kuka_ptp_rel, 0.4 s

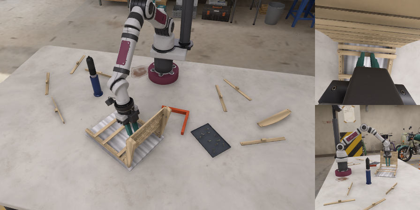R joints 8 48 85 5 50 -96, 489 -17 57, 10 19 -98, 89 -46 0, 17. Camera 993 191 765, -69 -16 -70, -22 98 -1

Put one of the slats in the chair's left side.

PTP_REL {A1 0.00, A2 0.71, A3 0.28, A4 0.65, A5 -1.12, A6 -0.13}
GRIP(13.3)
